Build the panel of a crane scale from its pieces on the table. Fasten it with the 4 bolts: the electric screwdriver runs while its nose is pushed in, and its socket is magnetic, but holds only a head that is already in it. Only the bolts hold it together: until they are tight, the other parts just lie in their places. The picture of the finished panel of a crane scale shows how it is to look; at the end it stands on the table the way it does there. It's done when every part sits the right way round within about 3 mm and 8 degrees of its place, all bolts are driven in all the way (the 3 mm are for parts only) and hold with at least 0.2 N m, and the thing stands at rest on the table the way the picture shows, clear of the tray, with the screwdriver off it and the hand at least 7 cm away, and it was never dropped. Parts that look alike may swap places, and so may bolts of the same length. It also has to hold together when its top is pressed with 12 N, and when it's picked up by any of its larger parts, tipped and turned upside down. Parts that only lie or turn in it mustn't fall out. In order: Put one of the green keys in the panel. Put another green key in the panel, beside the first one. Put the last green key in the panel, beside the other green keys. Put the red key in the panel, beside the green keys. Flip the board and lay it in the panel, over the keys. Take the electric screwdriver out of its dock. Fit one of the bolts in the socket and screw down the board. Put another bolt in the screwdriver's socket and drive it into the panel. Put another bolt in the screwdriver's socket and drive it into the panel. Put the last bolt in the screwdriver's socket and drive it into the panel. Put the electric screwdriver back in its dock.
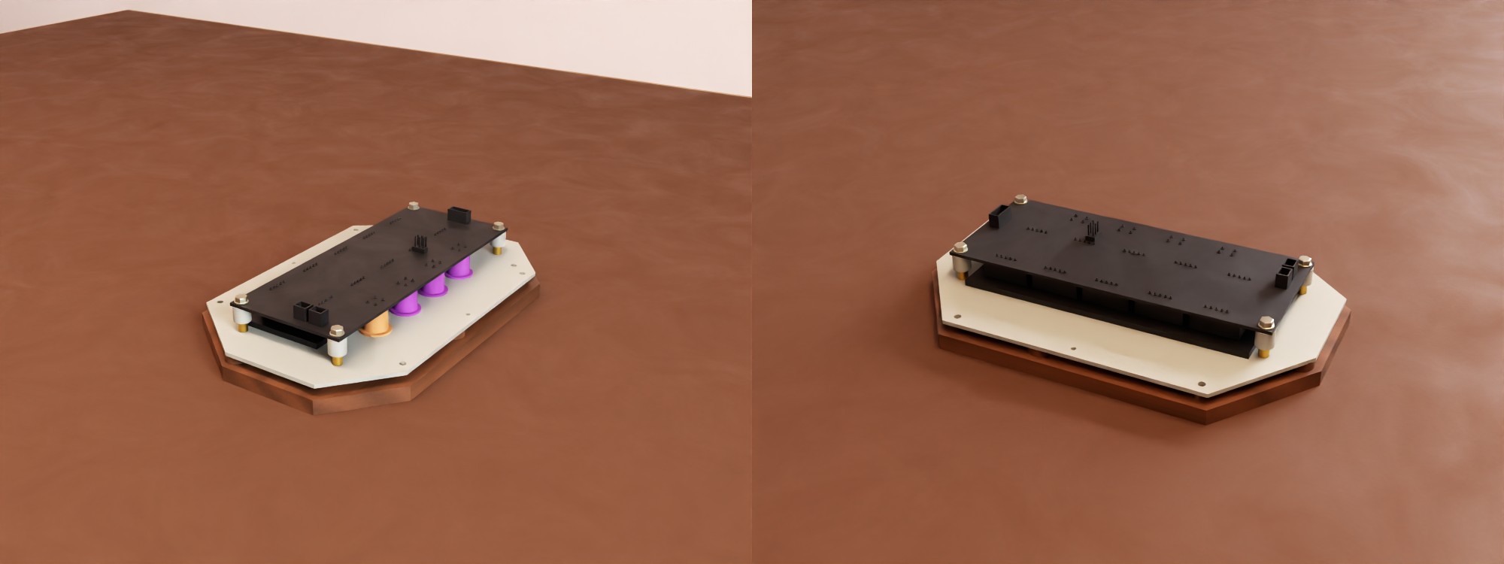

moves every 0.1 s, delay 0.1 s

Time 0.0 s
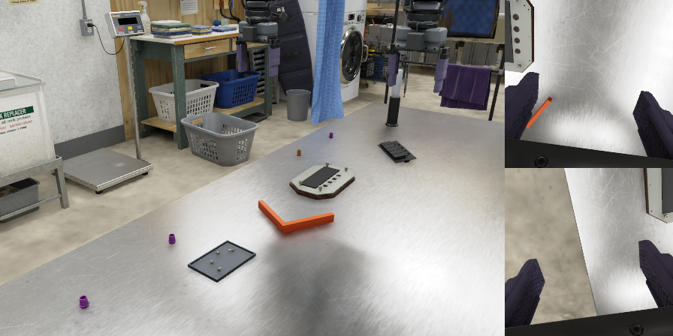C524 R502564552500600500580500440094e518508641 L591562501500600500579500439094e618515587

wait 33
L500500499
L500500497498499500500
L499499494495499500500
L499498492493498500500
L499498488491497501500
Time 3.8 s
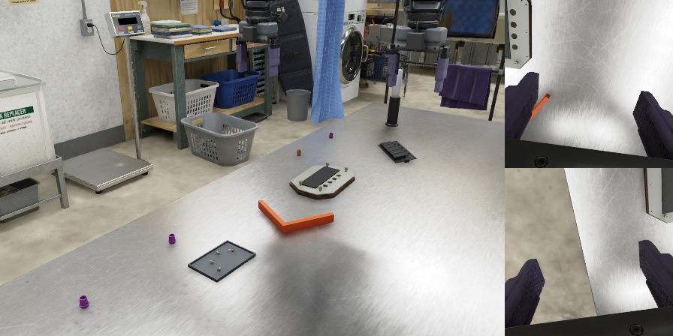C524 R502564552500600500580500440094e518508641 L591561499500600494580496441094e619516587

L498496484489497502500
L495493481486496502500
L493491479484496503500
L492487477482496505500e511501506
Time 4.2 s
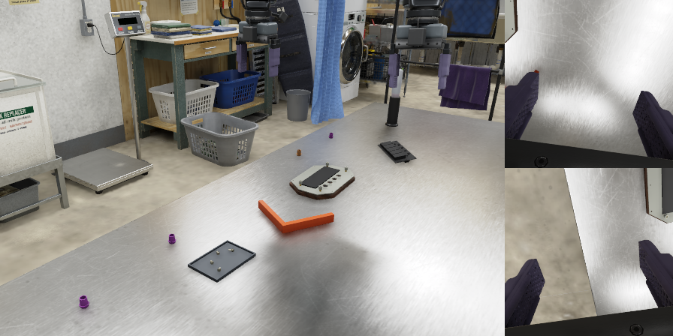C524 R502564552500600500580500440094e518508641 L589559490498596474584487447094e622516589

L489482475479496506500
L486476474477498508500e517500503
L481469474476500510500e519500501
L475460474475503511500e525497495
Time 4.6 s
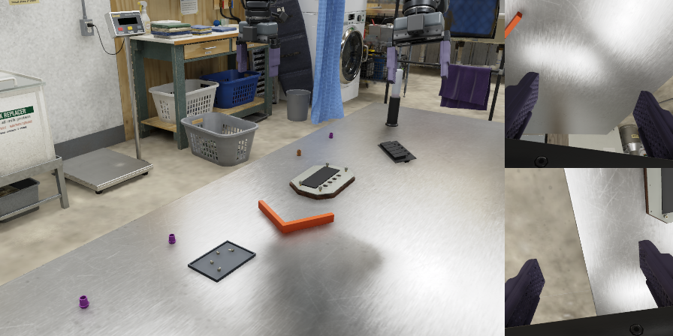C524 R502564552500600500580500440094e518508641 L583548479489582443588481456094e630516590

L468454478474508511500e531493489
L464454485475513509500e535489483
L464460495479516507500e537486478
L466468504484517505500e537482475
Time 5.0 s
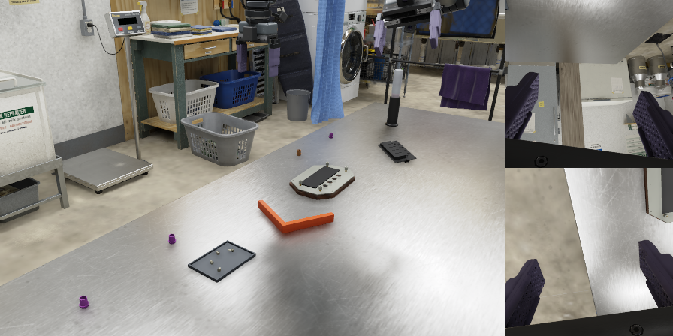C524 R502564552500600500580500440094e518508641 L570531472471557423584476451094e644512583

L468477511487519503500e536478474
L471486518490520501500e536474474
L476495525493521500500e536471474
L481503531496522500500e535467474
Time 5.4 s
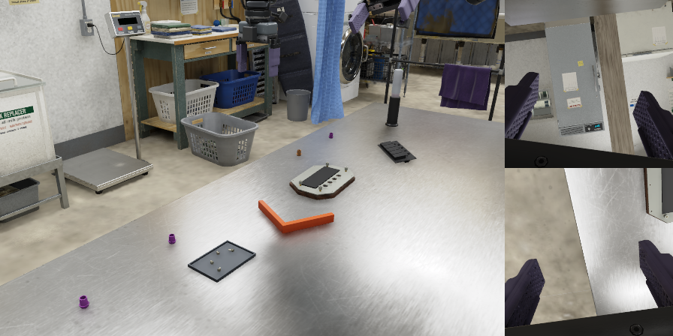C524 R502564552500600500580500440094e518508641 L556523478448542426568468434094e660501572

L487511537499522498500e533464475
L495519539502522496500e529461476
L505525539504522493500e526459476
L516530536506520490500e523456477
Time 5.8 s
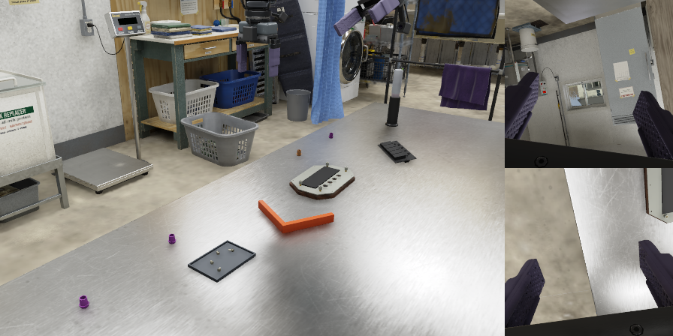C524 R502564552500600500580500440094e518508641 L553530497427546450538466414094e673484561

L529534531507518486500e519454478
L542535524507516482500e516453480
L555534515507514479500e513454482
L567531507507511477500e512454485
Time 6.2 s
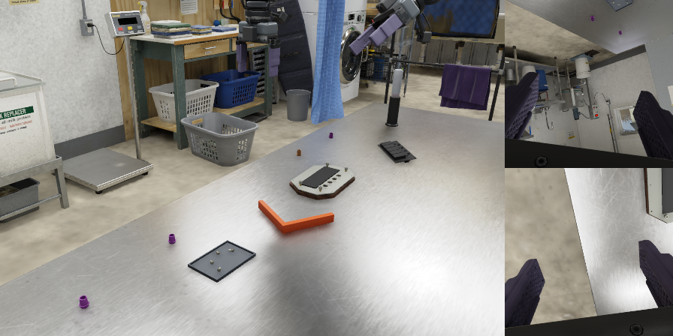C524 R502564552500600500580500440094e518508641 L570545508432569473508471405094e680465553

L577524500507508476500
L584517497507504476500e510456495
L587510496506502477500
L587503495506499478500
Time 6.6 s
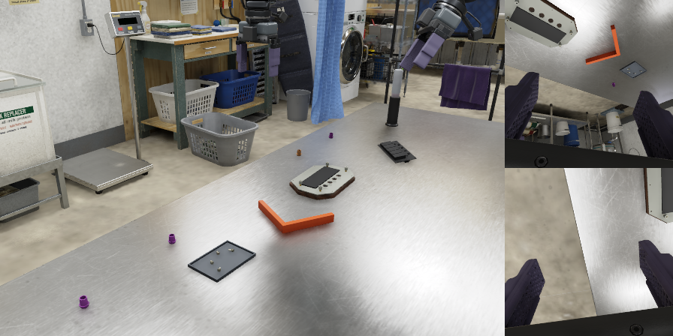C524 R502564552500600500580500440094e518507641 L600553509455588485494480402094e685445551

L584498499507497480500
L578493500506496482500
L572490501506495484500e508475508
Re500501500 L562488504505495487500
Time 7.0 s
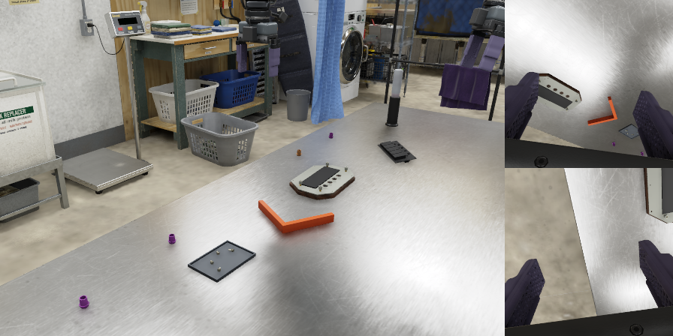C524 R502564552500600500580500440094e518508641 L636551509482598493494492400094e689431553

L553488506504495489500e507483510
L544489506504495491500
L532492505503496493500
L523494504502497495500
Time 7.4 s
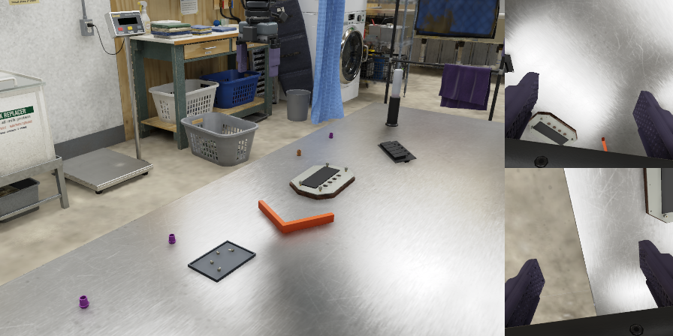C524 R502564552500600500580500440094e518508641 L657546512497600499501499400094e691424557

L513496502501498497500
hold
L501500500
hold
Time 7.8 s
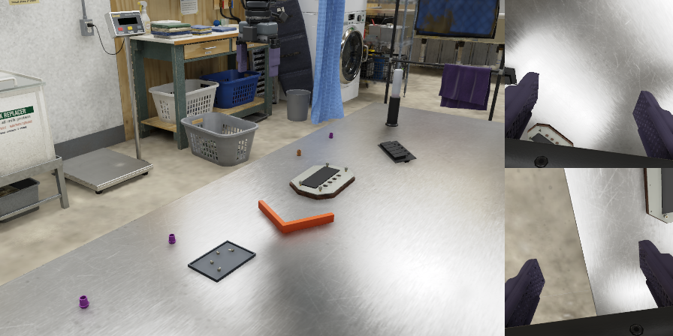C524 R502564552500600500580500440094e518508641 L662544513500600500504500400094e691423558

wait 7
R500500499500499500500
R499498494498497502500
R498495486495492505500
R497492478492486508500
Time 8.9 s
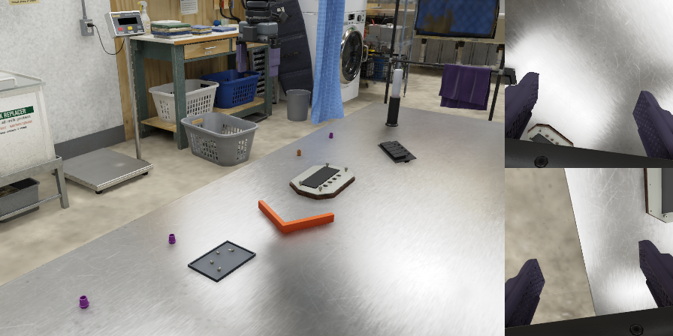C524 R502563549497600496583501445094e517508641 L662544513500600500504500400094e691423558

R498490470490481511500
R502488464489476513500e483490493
R507487460487471514500 Le502503501
R512487460487466515500e477489492
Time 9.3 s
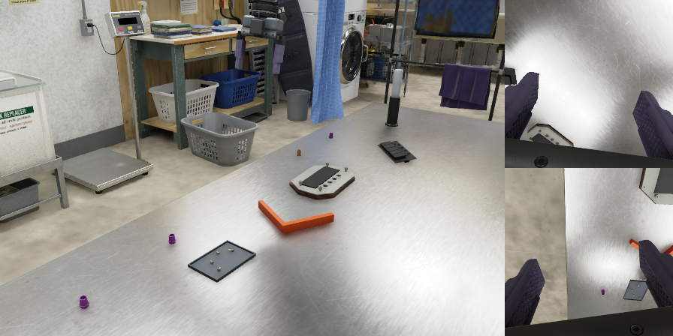C524 R503558534483596476597511477094e510504638 L663544513501600500504500400094e691423558

R519488463487462515500e473489491
R520487467488459515500e468486491
R520486475490456514500e463479491
R515484486493456514500e458474492
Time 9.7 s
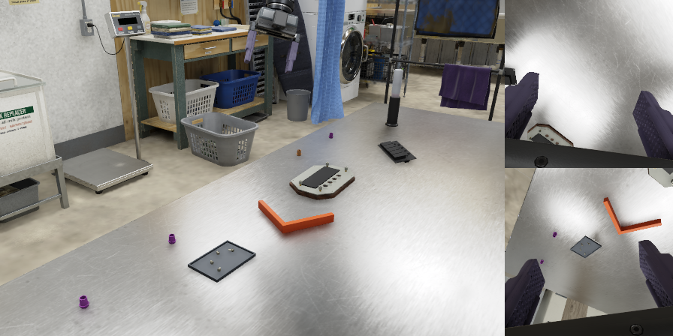C524 R512552519486585449588534532094e496497633 L662544513500600500504500400094e692424558

R506483498496459513500e455468493
R497487511501463511500e454463495
R488494526506467510500e456460498
R479501539511470510500e459459501
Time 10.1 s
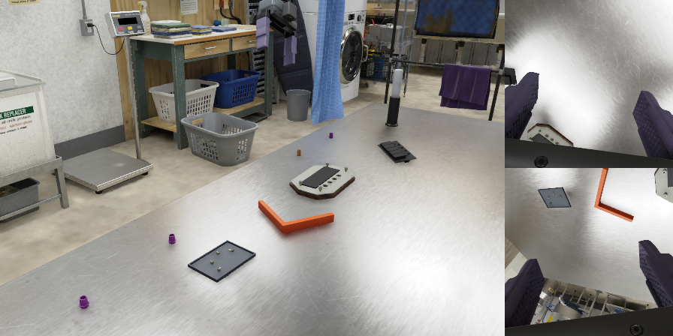C524 R511547524501584445550547573094e477481631 L662544513500600500504500400094e692424558

R469505549516474508500e463458503
R461506556519480507500e467459506
R457504560520485506500e471460508
R457502561520489505500e476464509
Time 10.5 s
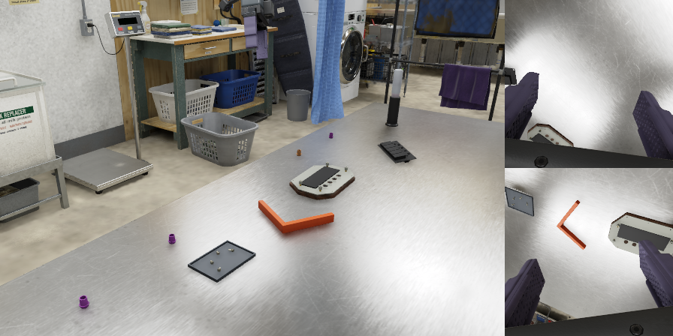C524 R498549544504594465521533592094e462464634 L662544513500600500504500400094e692424558

R458498558519493504500e480468510
R463495552517496503500e485473509
R470494544514498502500e489478507
R478495533511499501500
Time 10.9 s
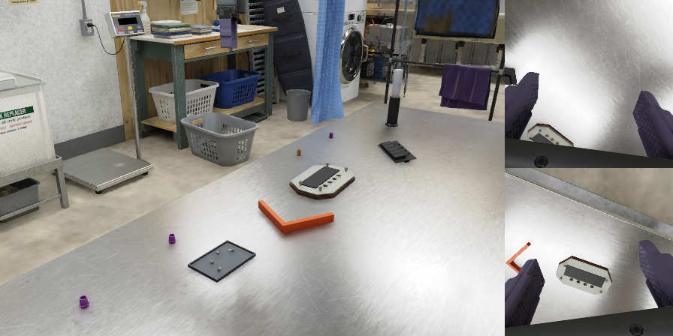C524 R479547570501600493510507599094e454452638 L662544513500600500504500400094e692424558

R486496522508500501500
R494498511e499494500
hold
hold
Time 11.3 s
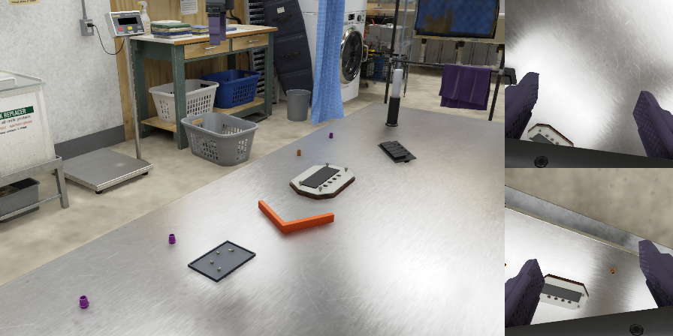C524 R475546576500600500510500600094e453449639 L662544513500600500504500400094e692424558

hold
hold
hold
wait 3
B500502496
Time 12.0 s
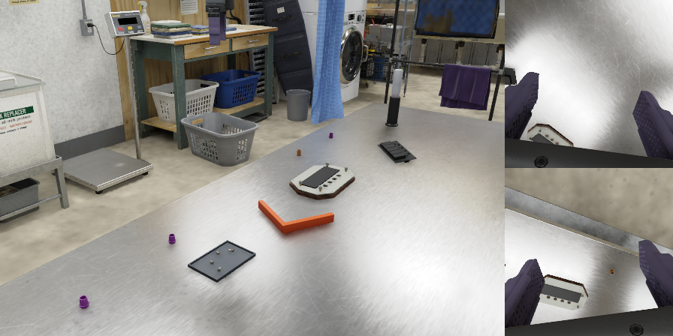C524 R475547575500600500510500600094e453449639 L662544513500600500504500400094e692424558

B501505490
B502508483
B502511476
B503515470
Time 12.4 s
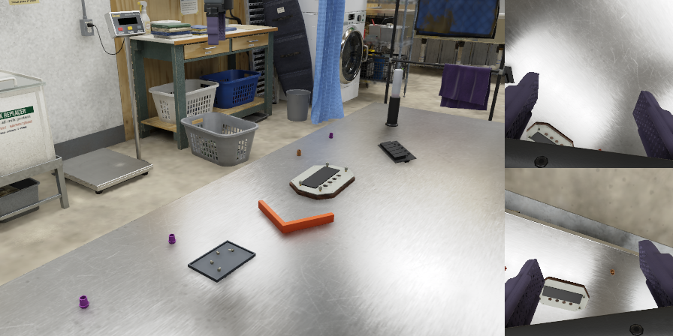C524 R473546578500600500515500599094e455449643 L658544506500600500499500400094e689424550

B503518464
B504521458
B505523452
B506525446
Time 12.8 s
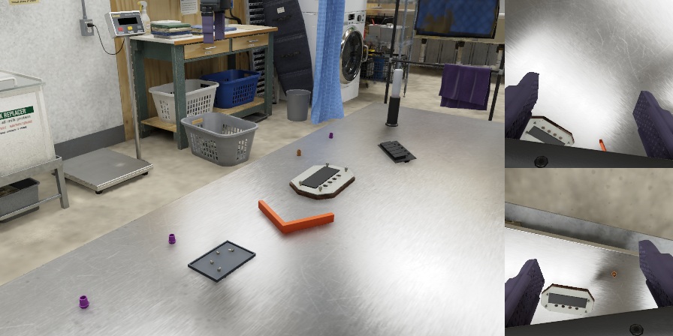C524 R470547587500600500529500596094e460449652 L642544488500600500484500401094e681424530

B506528441
B507530437
B507532433
B508534429
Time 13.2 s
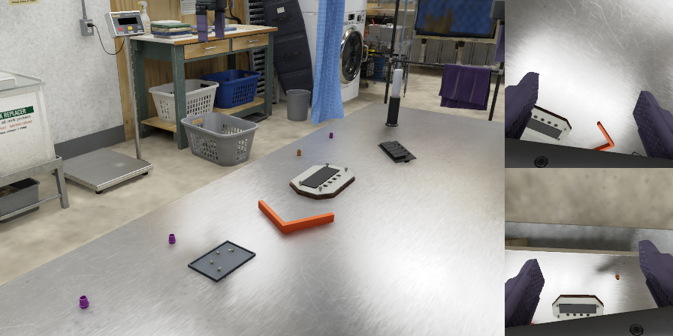C524 R468546599500600500548500588094e471449665 L616544468500600500465500406094e664424502

B509536426
B509537423
B509538420
B509539419
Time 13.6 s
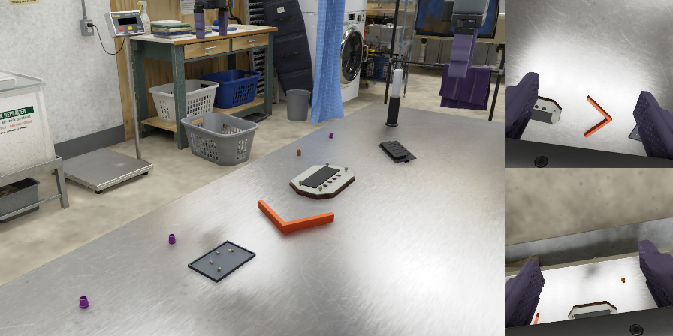C524 R469547614500600500567500574094e487449676 L582545451500600500443500418094e636424473

B510539418
B510539417
B510540417
B509540417
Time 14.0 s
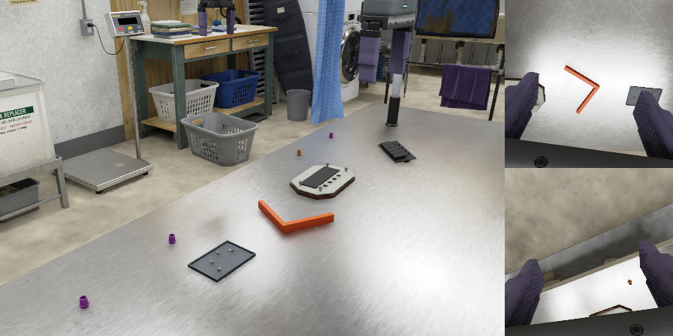C524 R473547628500600500584500555094e506449685 L541544443500600500424500435094e599424450

B509539418
B510538420
B509537422
L500500500500500500500 B509536425
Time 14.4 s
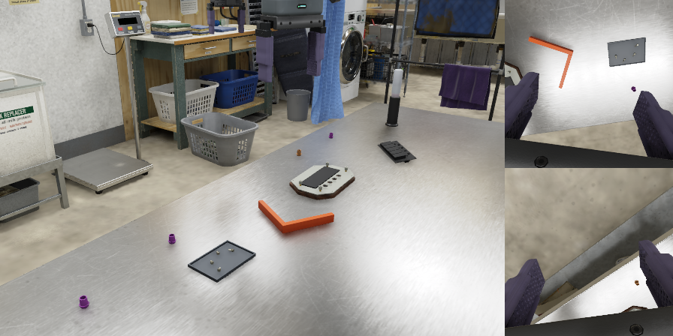C524 R480546641500600500595500532094e527449688 L501544445500600500411500455094e559424438

B508534428
B508533431
B507531435
B506529440
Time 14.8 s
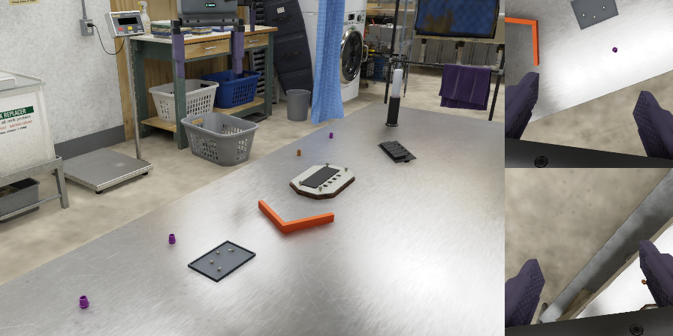C524 R489547651500600500599500512094e545449686 L469544454501600500403500475094e523424435

B506526445
B505524450
B504521456
B504518462
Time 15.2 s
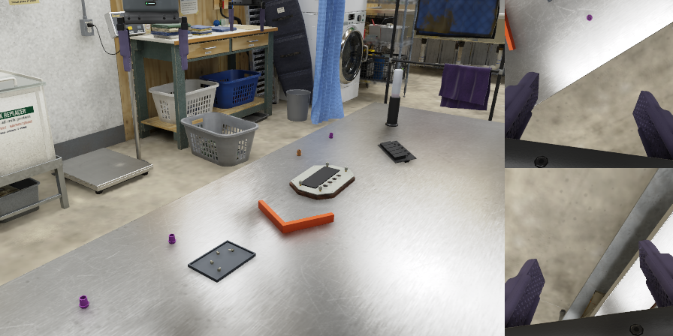C524 R497547656500600500600500497094e558449683 L447544464501600500401500489094e496424438

B503516468
B502513474
B502509481
B501506487
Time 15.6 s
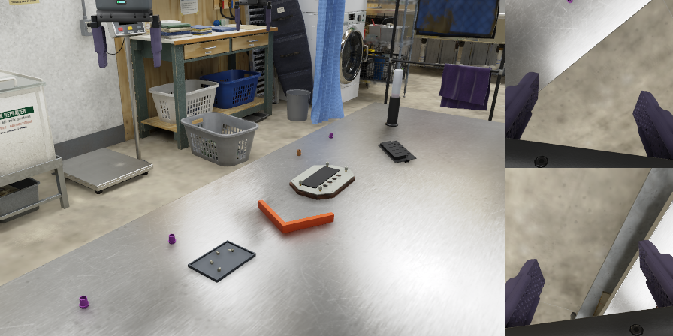C524 R500547658500600500599500490094e564449680 L437544471500600500400500497094e483424441

hold
hold
hold
hold
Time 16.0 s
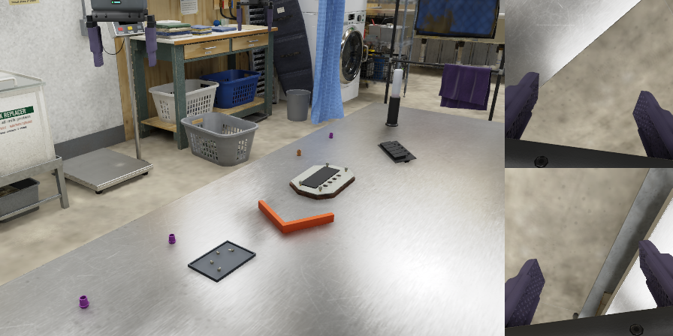C524 R501547658500600500599500489094e565449680 L436545471500600500400500497094e481424442

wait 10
R500501500 L500501500
R500504500 L500504500
R500509500e500509500 L500509500e500509500
R500514500 L500514500
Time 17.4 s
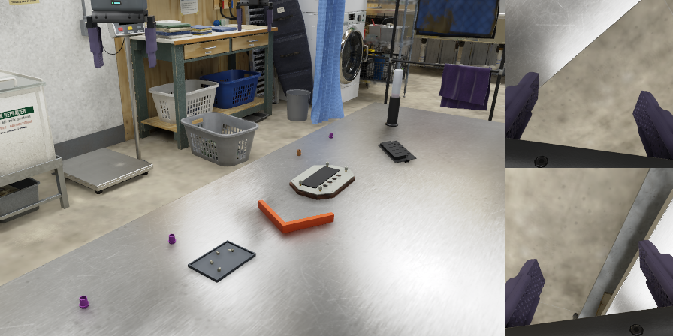C524 R501548658500600500599500489094e565451679 L436546471500600500400500497094e481426442

R501517500e500519501 L501517500e501518499
R499520500e501523501 L499520500e502522499
R501526499e500527502 L500525500e501526500
R500527500e500527502 L500527500e501527500
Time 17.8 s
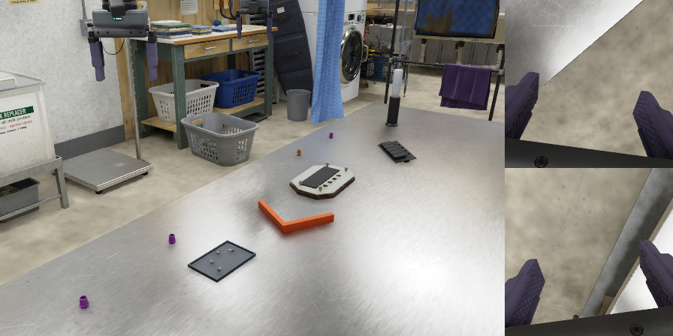C524 R501558658500600500599500489094e565461679 L436556471500600500400500497094e481435442

R500529500e500530502 L500530500e501530500
R500532500e500533503 L500532500e501533500
R500535500e499536503 L500534500e501534501
R500536500e499537505 L500536500e501536501
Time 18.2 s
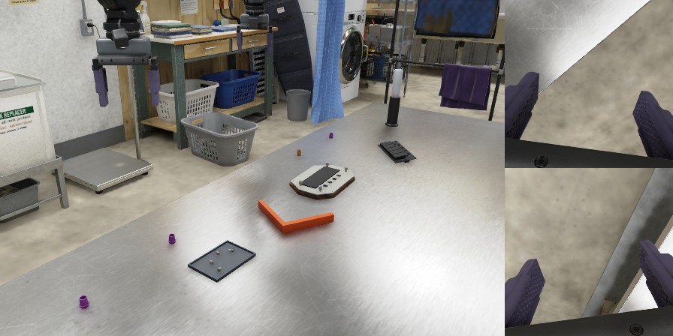C524 R501570658500600500599500489094e565475678 L436568471500600500400500497094e481450442

R500537500e499538506 L501537500e501537501
R500537500e498539508 L500536500e502537501
R500537500e498539510 L500536500e501537501
R500536500e497539512 L500537501e501537501
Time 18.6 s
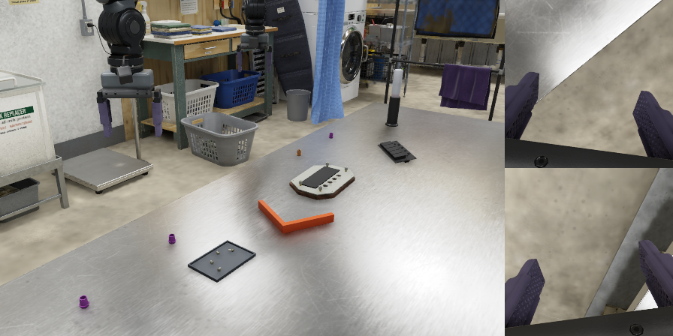C524 R501587658500600500599500489094e566490676 L437584471501600500400501497094e481465442

R500534500e496539514 L500537501e501537501
R500532500e496538516 L500536500e501536500
R499530500e495536517 L500532500e502534499
R499528500e495534519 L501528500e504534498
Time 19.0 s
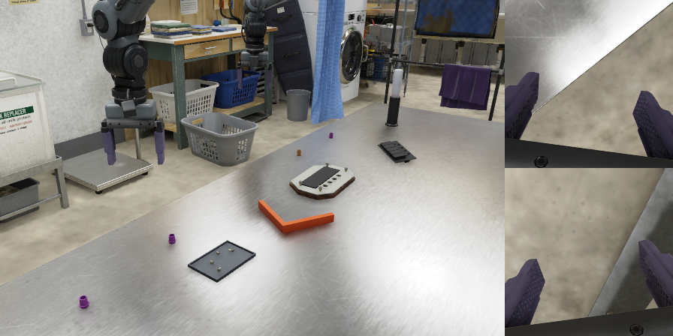C524 R501603658500600500599500489094e566504675 L437602471500600500400500497094e480478443

R499525500e494532520 L499525501e505535497
R499521500e494529520 L499522501e505533497
R500517500e494525521 L499518501e505530497
R500512500e495520521 L499513501e505524497
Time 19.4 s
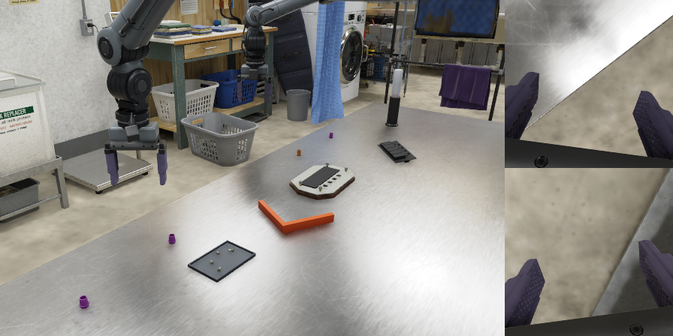C524 R501613658500600500599500489094e566514675 L437611471500600500400500497094e480488442

R500508500e494515519 L499509500e503516498
R499504500e494510517
R499501500e495506515 L501500499e500499501
Re496503512
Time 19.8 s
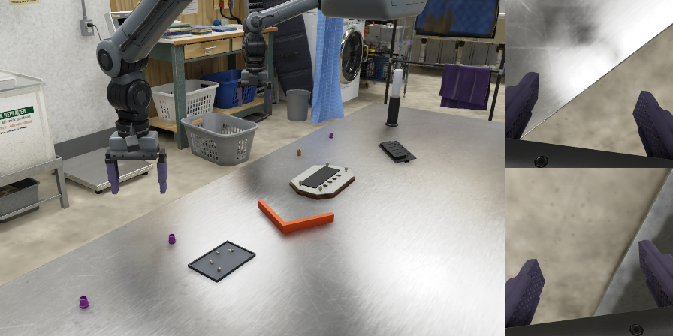C524 R501615658500600500599501490094e566517677 L437614471500600500400500497094e483496440

Re497502509 Le494488506
hold
hold
hold
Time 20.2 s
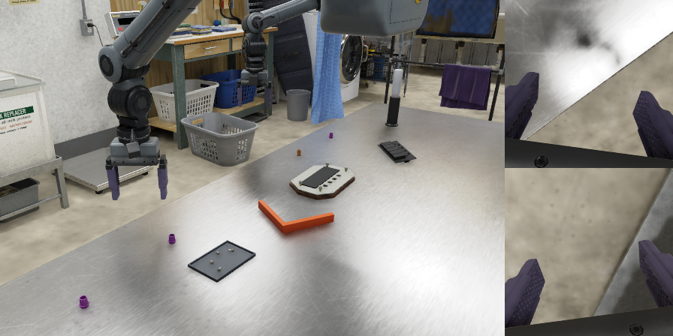C524 R501615659500600500599500489094e565518679 L437615470500600500400500496094e482494441

hold
hold
hold
hold
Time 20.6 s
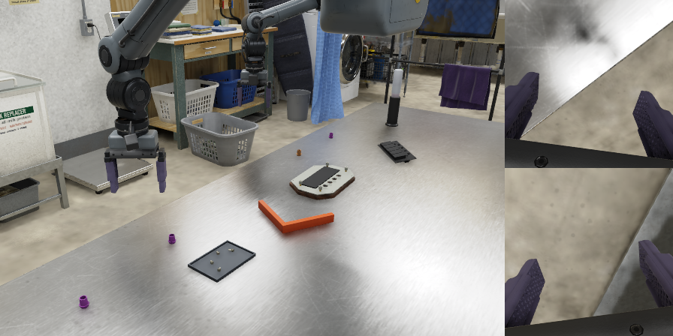C524 R501615658500600500599500489094e565518679 L437613471500600500400500497094e481492442

hold
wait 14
L500500499
L499501489500502500500
L498501476500504500460
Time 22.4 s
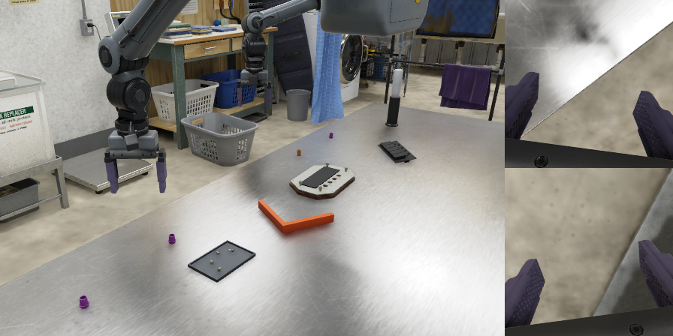C524 R501615659500600500599500489094e565518679 L436613469500600500400500498094e481492441

L497499463500506500460
L496497455500509500460
L495496452500510500500
L494496452500511500460
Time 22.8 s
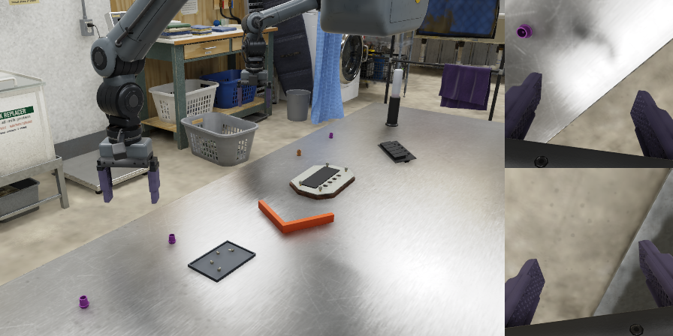C524 R501615658500600500599500489094e565518679 L435612451501600500401501511067e484488440

L494495452500512500465
L495495452500512500500
L495496452500512500500
L495497452500513501500
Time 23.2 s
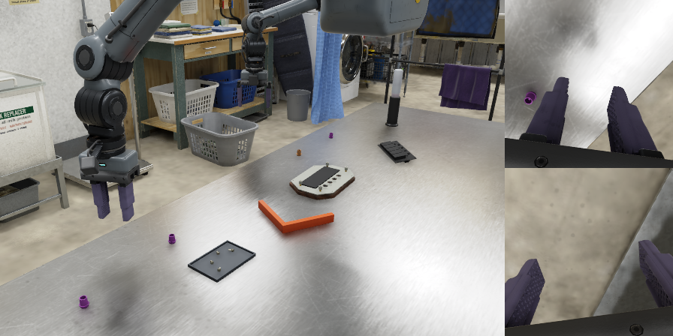C524 R501615658500600500599500489094e565518679 L433610430501600500404501529032e484486440

L496499451500514500500
L496502451499515500500
L496509455499515500500
L495515461500515500500
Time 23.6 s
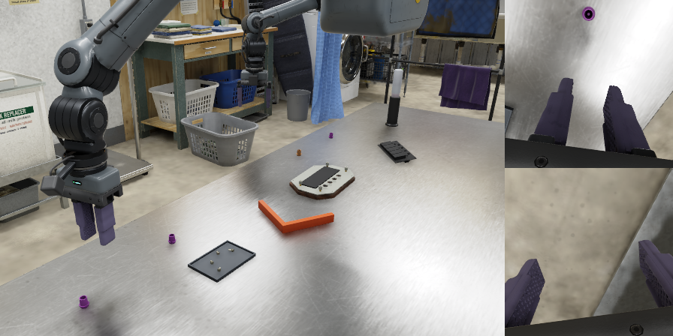C524 R501615658500600500599500489094e565518679 L431612408501600500413501550032e481492441

L497519474500512500500
L499519488500508501500
L499514496499504501500
hold
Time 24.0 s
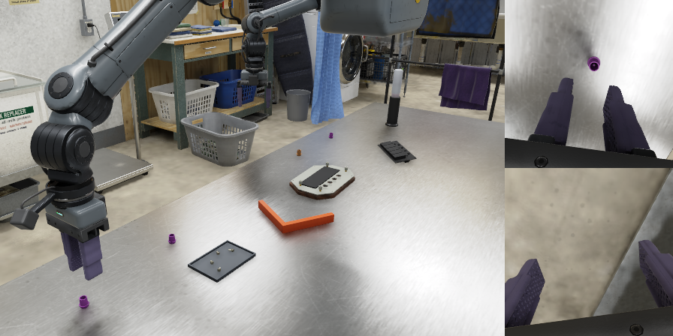C524 R501615658500600500599500489094e565518679 L431619401501600500421501561032e478503444

L499501500
hold
hold
hold
